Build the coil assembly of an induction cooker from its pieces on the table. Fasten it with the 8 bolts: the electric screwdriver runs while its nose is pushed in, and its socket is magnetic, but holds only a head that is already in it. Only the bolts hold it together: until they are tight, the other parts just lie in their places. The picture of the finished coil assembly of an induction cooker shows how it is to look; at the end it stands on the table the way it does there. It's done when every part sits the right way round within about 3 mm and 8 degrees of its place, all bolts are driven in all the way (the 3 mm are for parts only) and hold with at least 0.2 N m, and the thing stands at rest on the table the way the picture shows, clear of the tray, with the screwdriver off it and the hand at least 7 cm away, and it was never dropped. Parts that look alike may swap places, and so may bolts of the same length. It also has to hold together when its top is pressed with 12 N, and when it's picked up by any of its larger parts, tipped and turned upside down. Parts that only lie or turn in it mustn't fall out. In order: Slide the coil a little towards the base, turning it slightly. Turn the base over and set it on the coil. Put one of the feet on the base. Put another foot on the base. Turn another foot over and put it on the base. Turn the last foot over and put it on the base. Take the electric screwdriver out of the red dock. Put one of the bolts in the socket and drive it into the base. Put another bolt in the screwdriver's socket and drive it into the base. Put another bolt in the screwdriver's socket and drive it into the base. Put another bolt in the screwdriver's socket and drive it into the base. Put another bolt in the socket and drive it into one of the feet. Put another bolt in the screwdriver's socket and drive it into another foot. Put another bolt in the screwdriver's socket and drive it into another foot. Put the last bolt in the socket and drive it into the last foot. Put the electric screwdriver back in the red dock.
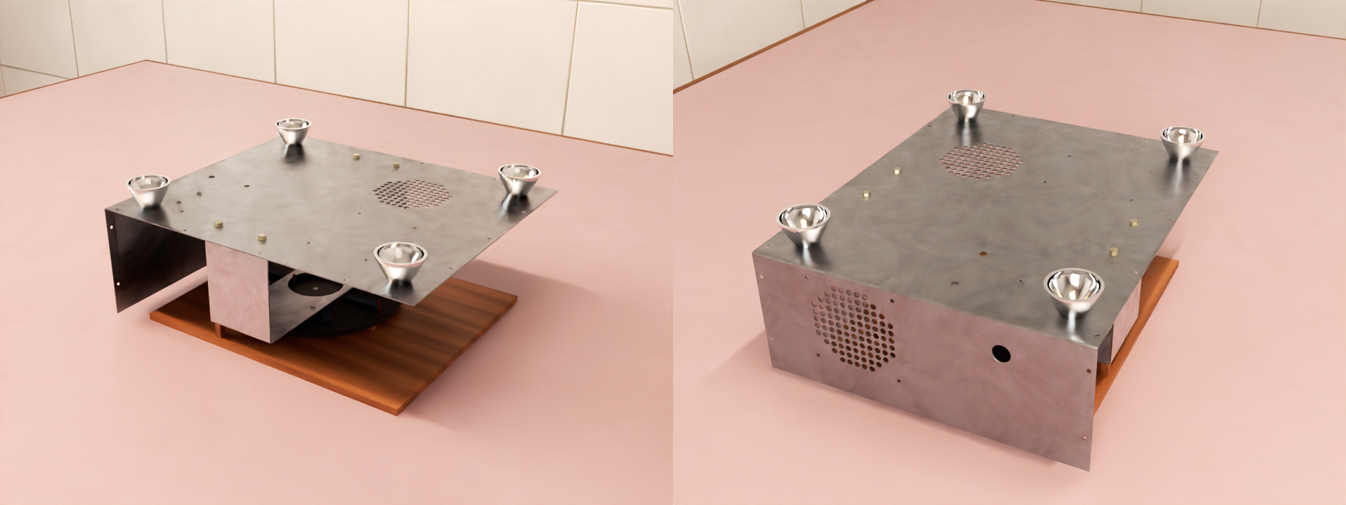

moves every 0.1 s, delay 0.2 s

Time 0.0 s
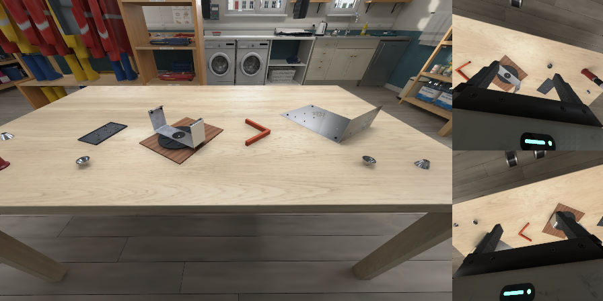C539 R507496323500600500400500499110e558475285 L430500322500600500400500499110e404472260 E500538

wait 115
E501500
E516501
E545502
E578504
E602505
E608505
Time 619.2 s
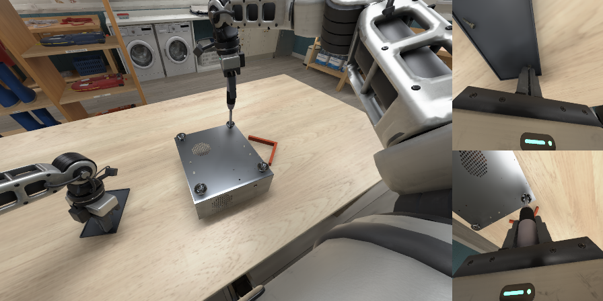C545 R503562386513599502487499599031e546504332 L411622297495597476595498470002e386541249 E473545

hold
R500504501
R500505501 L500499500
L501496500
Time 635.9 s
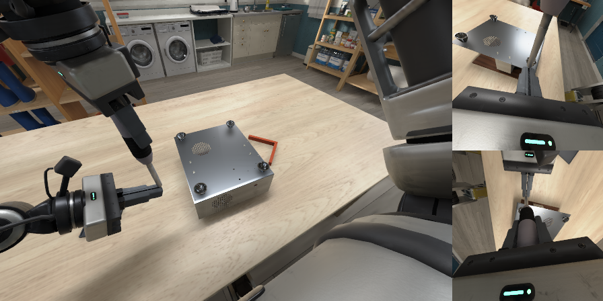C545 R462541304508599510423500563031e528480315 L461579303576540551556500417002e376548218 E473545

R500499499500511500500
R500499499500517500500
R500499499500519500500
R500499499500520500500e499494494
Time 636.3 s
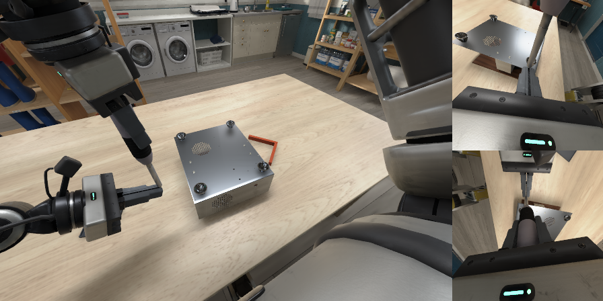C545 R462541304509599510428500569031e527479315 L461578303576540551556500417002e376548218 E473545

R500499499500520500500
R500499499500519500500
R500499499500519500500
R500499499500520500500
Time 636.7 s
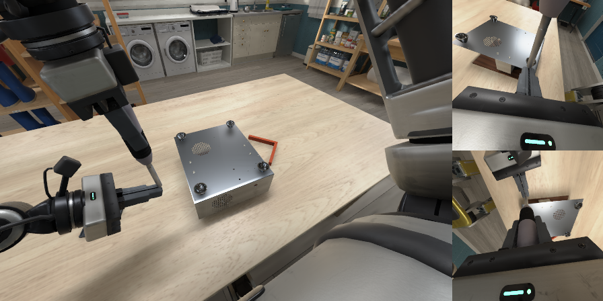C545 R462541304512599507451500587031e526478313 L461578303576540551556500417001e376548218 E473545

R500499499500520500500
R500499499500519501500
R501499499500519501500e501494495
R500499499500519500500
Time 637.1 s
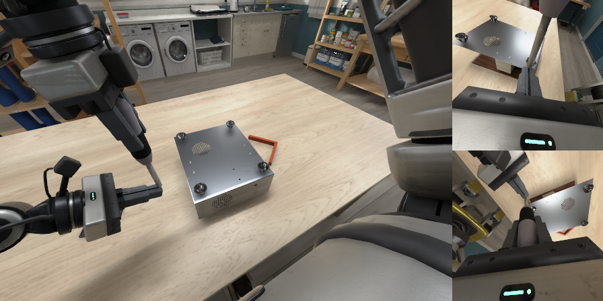C545 R462541303513599503479500598031e526476311 L461578303576540551556500417002e376548217 E473545

R500499499500519500500
R500499500500519500500
R500499500500519500500
R500499500500515500500
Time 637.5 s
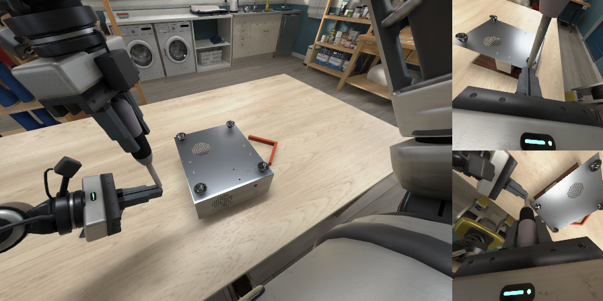C545 R462542303513599499508500600031e526475310 L461579303576540551556500417002e376548218 E473545

R499499499501505500500
R500499500501498500500
R500500500500496500500
R501501501500495500500
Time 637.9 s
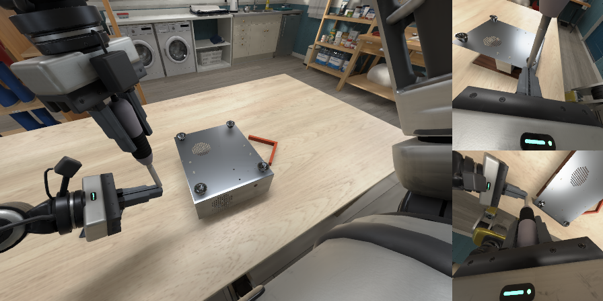C545 R462542303513599496527500596031e526474309 L461579303576540551556500417001e376548218 E473545

R501501500501495500500
R501500500501496500500
hold
hold
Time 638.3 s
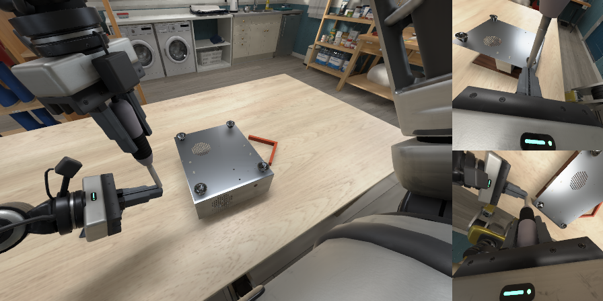C545 R463542303513599497521500598031e526474309 L461579303576540551556500417001e376548218 E473545

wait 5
R500500500
hold
hold
R500500500500500500500
hold
hold
hold
hold
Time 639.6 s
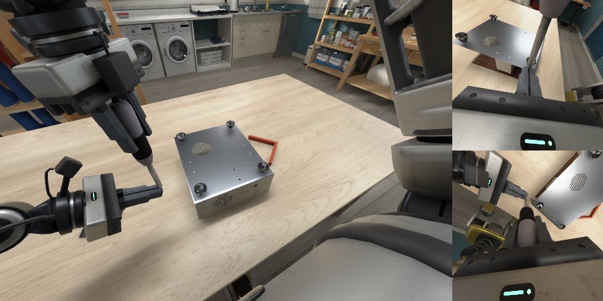C545 R463542303513599498519500598031e526475309 L461579303576540551556500417002e376548218 E473545

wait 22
L500500500501500500514
L500500500501500500510
hold
hold
hold
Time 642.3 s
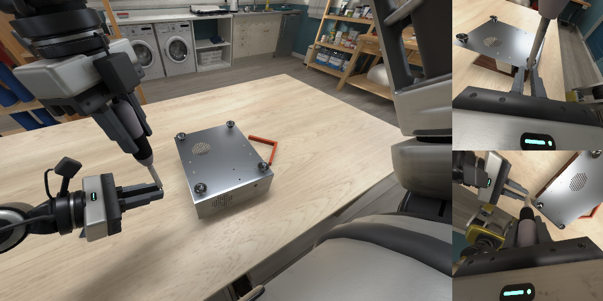C545 R463542303513599498519500598031e526475309 L461579303576539551556501417012e376548217 E473545

R500497500 L497499498
R500494501 L494498497
R504489503500499500500 L485496495500501503500
R510484505500498500500e512494497 L476494493500503508500
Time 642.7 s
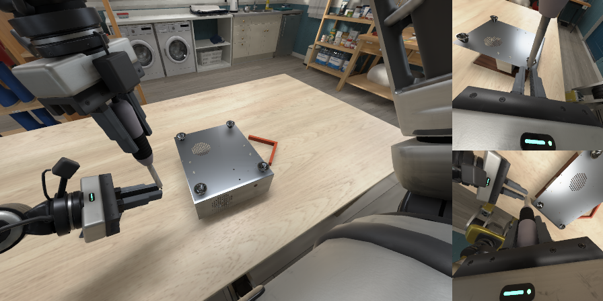C545 R463542303513599498519500598031e526475309 L460579302576539551556500417012e376548217 E473545

R519481510500497500500 L465496495500505514500
R529480515500495500500 L457501499500507519510
R537484520500493500500 L452507505500510524500
R543490522500493500500 L451511510499512527500
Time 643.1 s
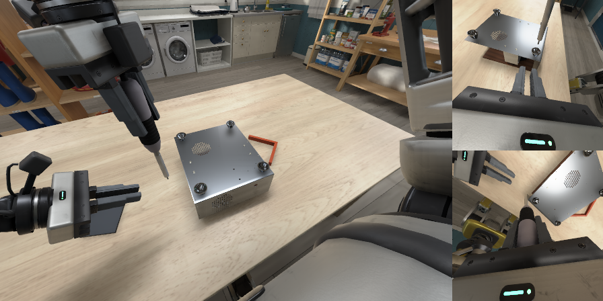C545 R469535306513599498515500599031e532473309 L448577300572551547550509414017e375544211 E473545

R546496523500493500500e546505507 L454515514499513528500
R548501523500492500500 L457517517498515528500
R549506521500492499500 L460520518496516527500
R548511520500493499500e546517503 L462522518495516526500
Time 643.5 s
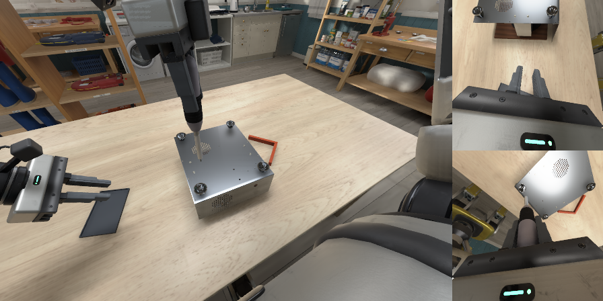C545 R488532316512599500504500600031e550474313 L427582305554576535527524407022e374539215 E473545

R547514519500493500500 L463526517494517525500
R546517518500493500500 L465529516493517524500
R543522516500493499500e539526499 L468533516493517522500
R539528513500493499500 L471537515492516519500
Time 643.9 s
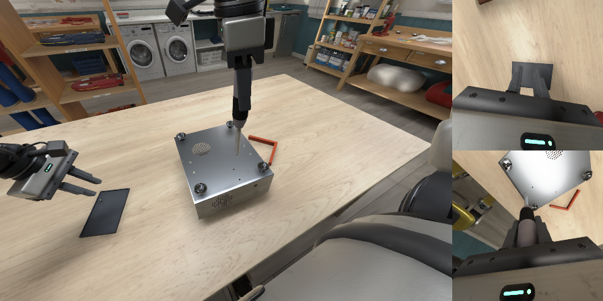C545 R509537325512599501493500600031e571482314 L410592312529594517494520402022e377537231 E473545

R531530510500495500500 L476539511493513516500
R523530508500496500500 L482538508495510512500
R513526504 L489533505497506508500
R505521501e505515504 L494527503498503504500e508507510
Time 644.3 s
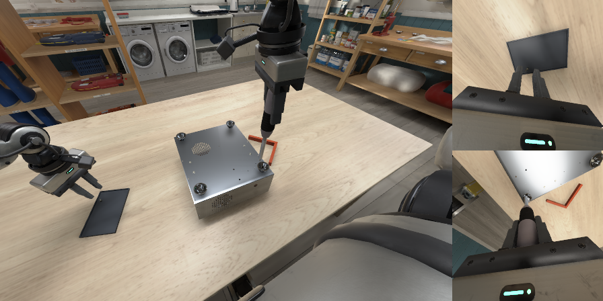C545 R524550330512599502484499599031e587494314 L399608317506600503470504405022e383539245 E473545

R502513500 L498518501
R501507500500500500500 L500510500
R500503499 L501504500
hold
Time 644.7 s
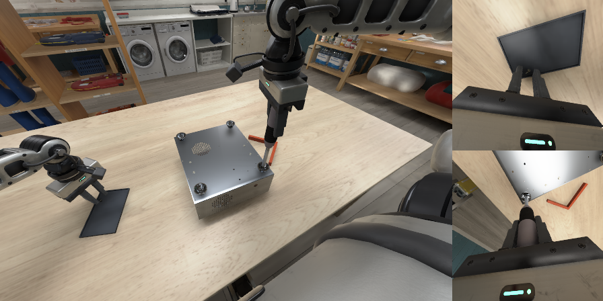C545 R527558331513599503483500599031e590501315 L397618318501600500466500406022e386543250 E473545

hold
hold
L500500500
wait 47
R501499501
R501500502
R501500502
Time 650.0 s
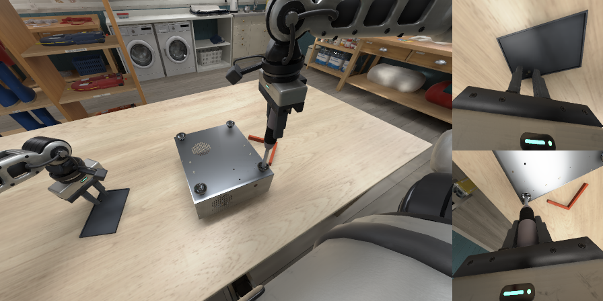C545 R527559331513599503483500598031e590502315 L397618319501600500466500406022e387543250 E473545

R501500501
R500500500
R499501499
hold
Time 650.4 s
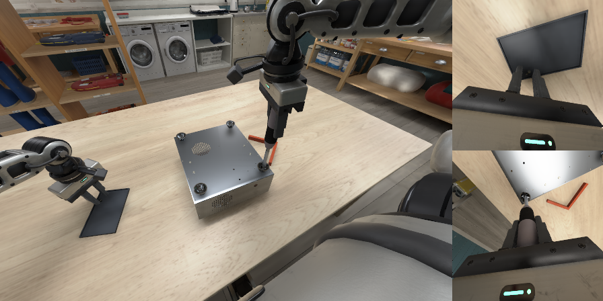C545 R527559332513599503483500598031e591502315 L397618319501600500466500406022e387543250 E473545

hold
hold
hold
R500500500
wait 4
R500499500
R500498499
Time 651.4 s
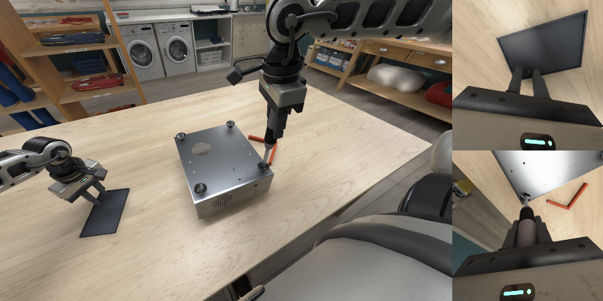C545 R527559331513599503483499598031e591502315 L397618319501600500466500406022e387543250 E473545

R499498499
R499498498
hold
hold
R500501500
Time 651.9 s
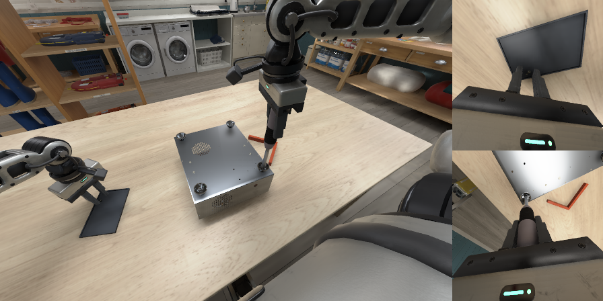C545 R527559331513599503483500598031e591502315 L397618319501600500466500406022e387543250 E473545

hold
R500501500
R500501500
hold
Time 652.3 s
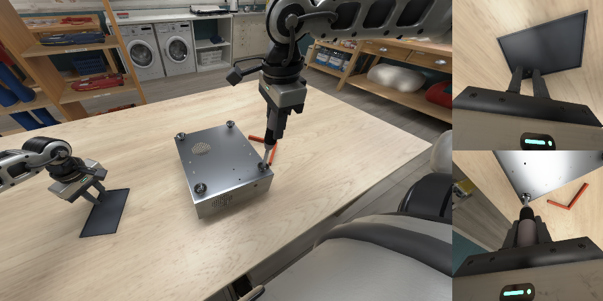C545 R527559331513599503483500598031e591502315 L397618319501600500466500406022e387543250 E473545

R500500500
hold
hold
hold
hold
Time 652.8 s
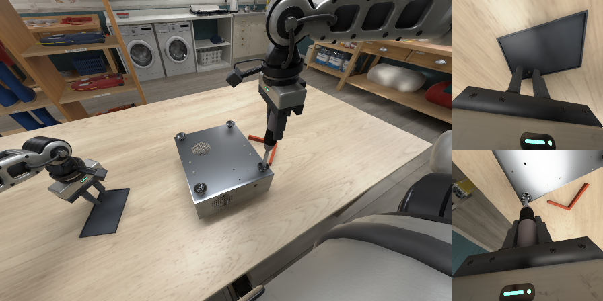C545 R527560331513599503483500598031e591502315 L397618319501600500466500406022e387543250 E473545

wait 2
R500501500
hold
R500501500
R500501500
R501500499
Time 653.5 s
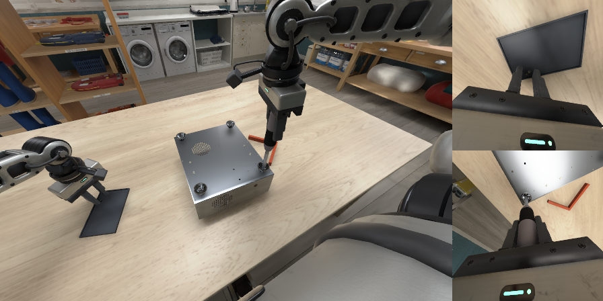C545 R527560331513599503483500598031e591502315 L397618319501600500466500406022e387543250 E473545

R501500499
R501500500
R501500502
R500500502
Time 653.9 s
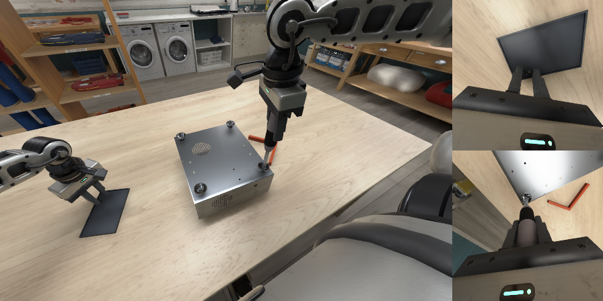C545 R527561331512599503483499598031e591503315 L397618319501600500466500406022e387543250 E473545

R498500502
R497501500
R497501499
R498501497
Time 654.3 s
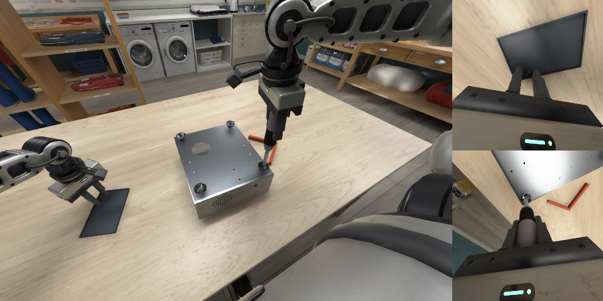C545 R527561332513599503483500598031e591503316 L397618319501600500466500406022e387543250 E473545

R500501497
R502501498
R503500500
R503500501
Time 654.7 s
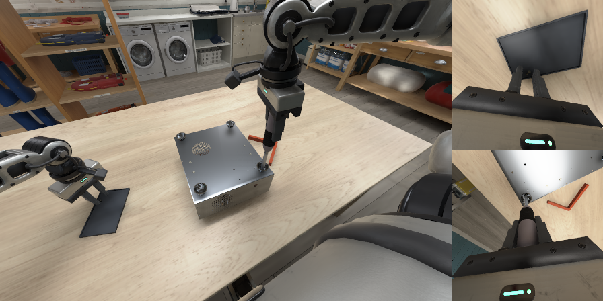C545 R526561331513599503483499598031e590502316 L397618319501600500466500406022e387543250 E473545

R502500503
R500500503
R498500502
R498500500
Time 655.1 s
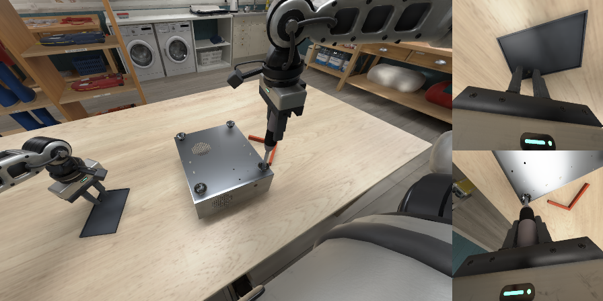C545 R527561331512599502483500598031e591503315 L397618319501600500466500406022e387543250 E473545

R499501498
hold
hold
hold
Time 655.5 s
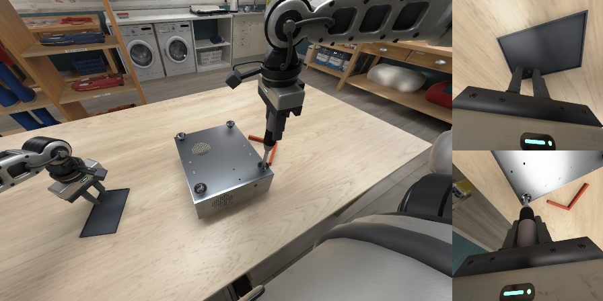C545 R527561331513599503483499598031e590503316 L397618319501600500466500406022e387543250 E473545

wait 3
R500500499
hold
hold
R500500501
R499500501
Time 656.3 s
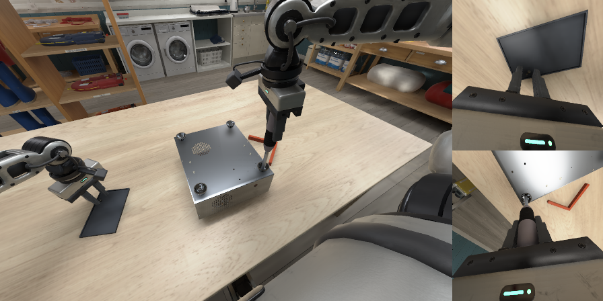C545 R527561331513599503483499598031e590503316 L397618319501600500466500406022e387543250 E473545

hold
R498500499
R499500498
R500500498
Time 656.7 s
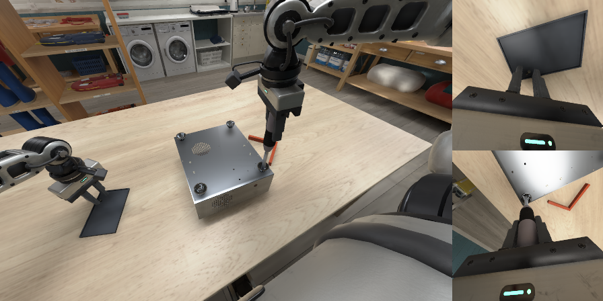C545 R527561331513599502483500598031e590503316 L397618319501600500466500406022e387543250 E473545

R502500498
R503500499
R502500501
R501500502
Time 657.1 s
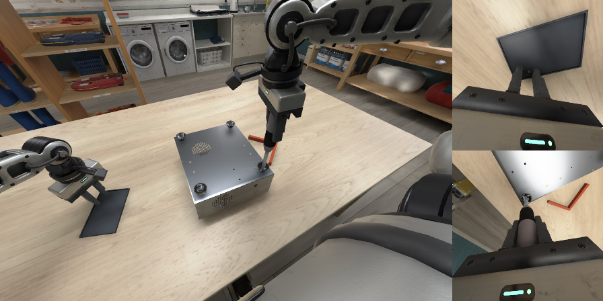C545 R527561330512599504483499598031e591503316 L397618319501600500466500406022e387543250 E473545

R499500502
R498500501
R497500500
R498500498
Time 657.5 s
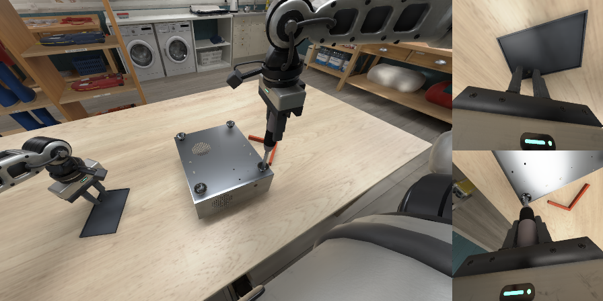C545 R527561331512599502483500598031e591503316 L397618319501600500466500406022e387543250 E473545

R499499497
R500500498
R501500500
R501500501
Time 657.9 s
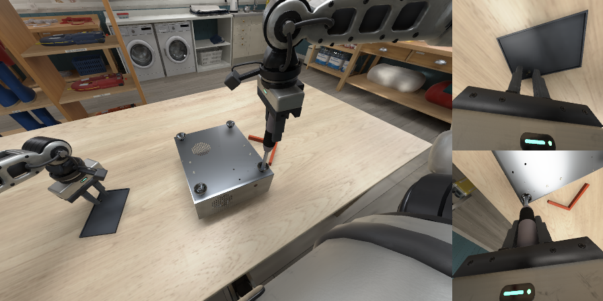C545 R526561330513599503483499598031e590502316 L397618319501600500466500406022e387543250 E473545

hold
hold
hold
hold
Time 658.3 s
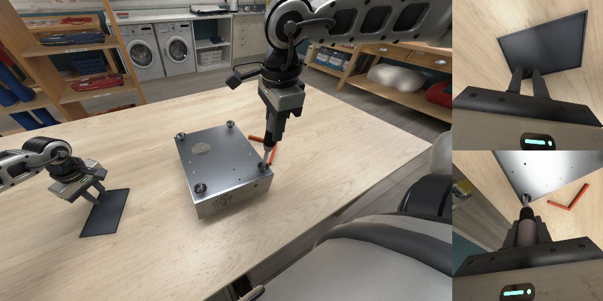C545 R527561331513599503483499598031e590503316 L397618319501600500466500406022e387543250 E473545

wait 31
R500502500 L500501500
R500503500 L500503500
R500505500 L500505500500499500500
R500505500 L500506500500498500500
R500504500 L501506499500498500500
L501506499500498500500
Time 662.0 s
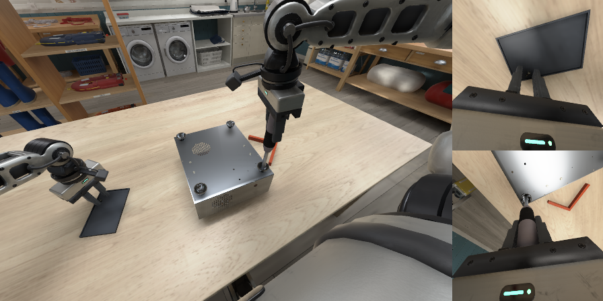C545 R527562331513599503483499598031e590503316 L397620319501600500467500406022e387544250 E473545

L500505500
R500504500 L500503500
hold
R500504500
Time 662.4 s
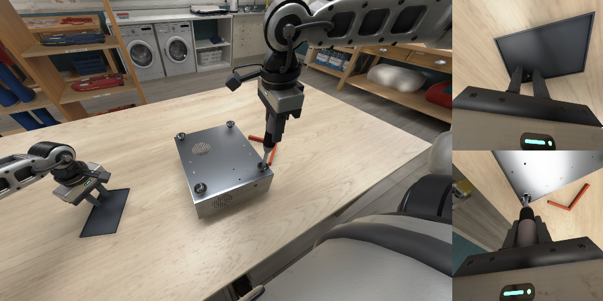C545 R527562331513599503483499598031e590503316 L397622318501600500469500405022e387545250 E473545

L500502500500500500478
hold
hold
hold
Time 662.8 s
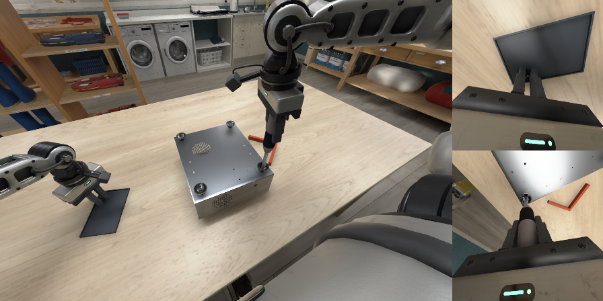C545 R527562331513599503483499598031e590503316 L397622318500600500469500405007e387545250 E473545

hold
hold
hold
R500504501
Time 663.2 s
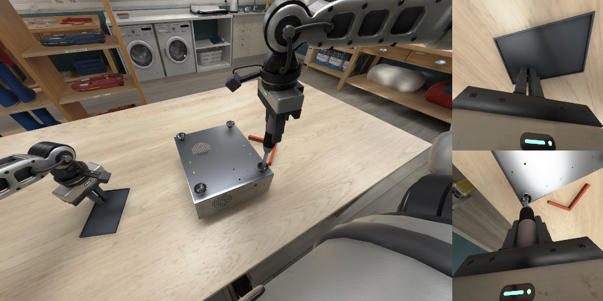C545 R527562331513599503483499598031e590503316 L397622318500600500469500405006e387545250 E473545

L500501501
R500504500 L501499501
L502496501
L507494501
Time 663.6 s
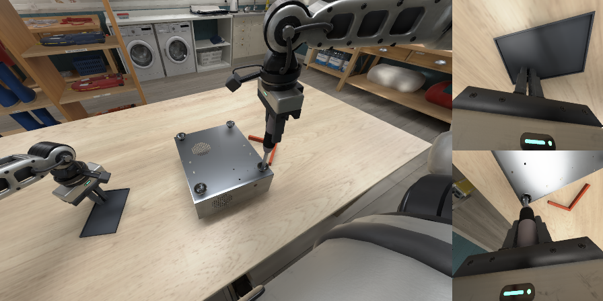C545 R527562331513599503483499598031e590503316 L397622318500600500469500405006e387545250 E473545

L511495501
L511500501
R500504501 L507505501
L504506500
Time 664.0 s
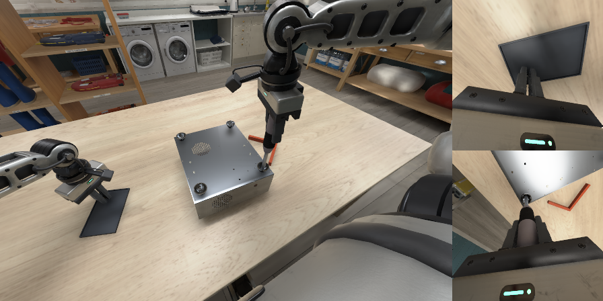C545 R527562331513599503483499598031e590503316 L400620319500600501469501405006e387544250 E473545

L501504500500500500516
hold
R501503500 L500501501
hold
